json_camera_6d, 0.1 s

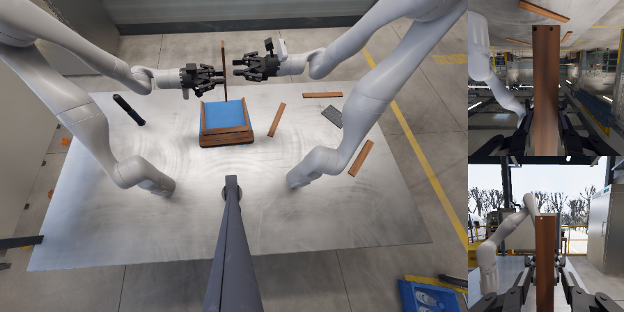R 18 -337 591, -100 5 -2, -5 -93 36, 46. L -60 -317 627, 100 -6 2, -6 -93 36, 34. Camera 800, 0 -36 -93
{"right": {"position": [0.018, -0.337, 0.591], "rotation": [0.003, -0.361, -0.932, -0.052, -0.931, 0.361], "gripper": 0.046}, "left": {"position": [-0.060, -0.317, 0.627], "rotation": [0.001, 0.364, 0.931, -0.061, -0.930, 0.364], "gripper": 0.034}}

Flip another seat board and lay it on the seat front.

{"right": {"position": [-0.003, -0.335, 0.590], "rotation": [-0.005, -0.362, -0.932, -0.046, -0.931, 0.362], "gripper": 0.044}, "left": {"position": [-0.060, -0.317, 0.627], "rotation": [0.001, 0.364, 0.931, -0.061, -0.930, 0.363], "gripper": 0.023}}
